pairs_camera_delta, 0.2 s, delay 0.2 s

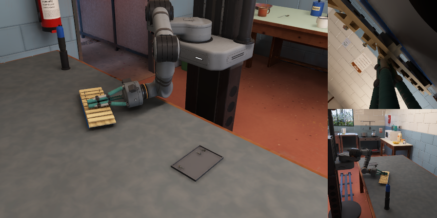R -284 -21 1179, -94 23 -26, 6 85 52, 4. Base. Camera 612, 1 -87 -49

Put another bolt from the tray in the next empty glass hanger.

position x=+0 y=+0 z=+0 rotation rx=+0.0 ry=+0.0 rz=-0.1 grip=+14
